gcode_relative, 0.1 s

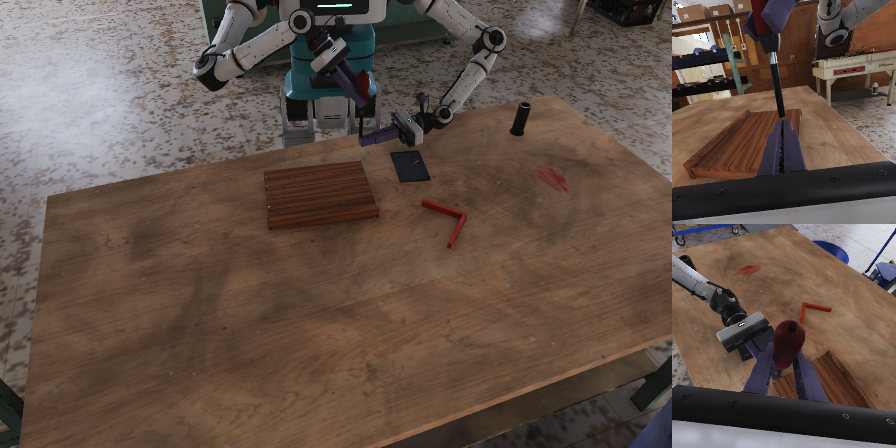R 423 58 1010, 35 61 -71, 87 -50 0, 29. L 419 64 867, 26 -96 -11, -97 -26 0, 3. Base. Camera 1592 -123 1693, -71 6 -70, 9 100 0

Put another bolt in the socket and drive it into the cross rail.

T1 G91 G1 X0.2 Y-0.3 Z-1.7 A0.0 B0.0 C0.0 S1.0
T2 G91 G1 X0.0 Y0.0 Z0.0 A0.0 B0.0 C0.0 S5.4
